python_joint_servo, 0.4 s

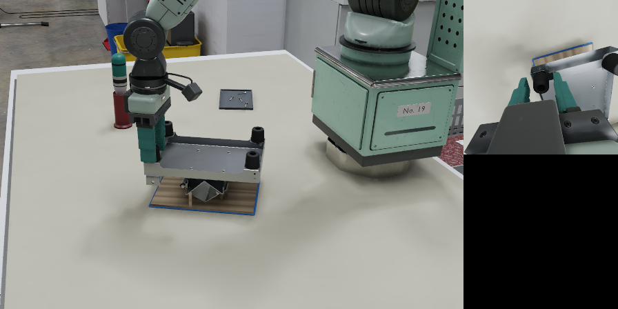R joints -28 54 -27 94 33 41 14, 514 55 117, -1 -1 -100, -50 -87 1, 42. Camera 674 1009 591, -28 -85 -45, -95 31 2
arm.servo_j([-0.480, 0.941, -0.463, 1.645, 0.581, 0.711, 0.252])
arm.gripper.move(0.042)

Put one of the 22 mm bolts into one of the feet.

arm.servo_j([-0.498, 0.865, -0.492, 1.680, 0.550, 0.741, 0.262])
